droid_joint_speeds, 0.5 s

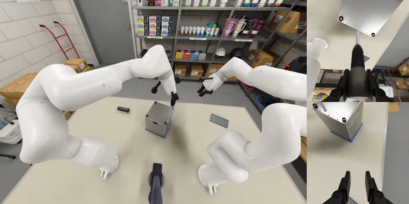R joints -60 9 55 102 22 81 -109, 537 -288 1058, -9 50 -86, 99 17 0, 30. L joints 8 -15 33 108 27 66 132, 368 -65 1165, 7 -43 -90, 99 14 1, 34. Camera -81 9 1568, 68 8 -73, 11 -99 0

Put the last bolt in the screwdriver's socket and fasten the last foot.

[0.00, 0.00, 0.00, 0.00, 0.00, 0.00, 0.00, 0.66, 0.01, -0.01, 0.00, 0.08, 0.02, -0.06, -0.03, 0.78]
